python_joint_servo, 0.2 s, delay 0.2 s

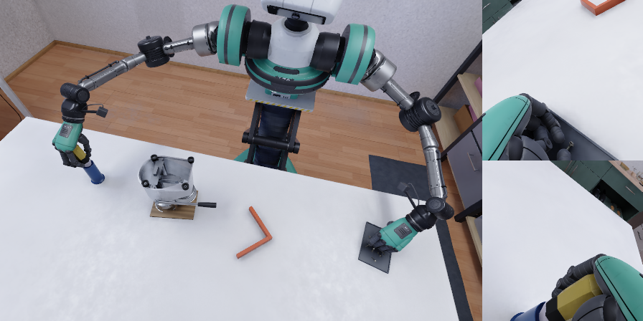R joints 20 72 -1 74 76 -58 -9, 517 -605 126, 2 1 -100, 99 -12 1, 27, tips 15 24 124, 24 66 126, 7 65 125, -10 43 56, -22 42 51. L joints 34 64 -32 73 105 -62 -52, 501 406 11, -12 -14 -98, -75 66 0, 1, tips 18 -35 106, 18 -59 108, 6 -43 74, -10 -40 66, -21 -39 59. Torso joints 227. Base. Camera 925 -6 851, -60 -9 -80, -22 97 5
right.servo_j([0.348, 1.254, -0.024, 1.290, 1.335, -1.007, -0.165])
right.gripper.move(0.027)
right.move_thumb(0.015, 0.024, 0.124)
right.move_index(0.024, 0.066, 0.126)
right.move_middle(0.007, 0.065, 0.125)
right.move_ring(-0.010, 0.043, 0.056)
right.move_little(-0.022, 0.042, 0.051)
left.servo_j([0.601, 1.113, -0.565, 1.280, 1.826, -1.091, -0.903])
left.gripper.move(0.001)
left.move_thumb(0.018, -0.035, 0.106)
left.move_index(0.018, -0.059, 0.108)
left.move_middle(0.006, -0.043, 0.074)
left.move_ring(-0.010, -0.040, 0.066)
left.move_little(-0.021, -0.039, 0.059)
torso.move(0.227)
base.move(0.000, 0.000, 0.000)

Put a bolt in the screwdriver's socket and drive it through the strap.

right.servo_j([0.347, 1.255, -0.024, 1.291, 1.337, -1.010, -0.164])
right.gripper.move(0.012)
right.move_thumb(0.019, 0.052, 0.115)
right.move_index(0.022, 0.051, 0.121)
right.move_middle(0.006, 0.052, 0.119)
right.move_ring(-0.010, 0.044, 0.055)
right.move_little(-0.021, 0.042, 0.050)
left.servo_j([0.594, 1.093, -0.570, 1.265, 1.820, -1.082, -0.923])
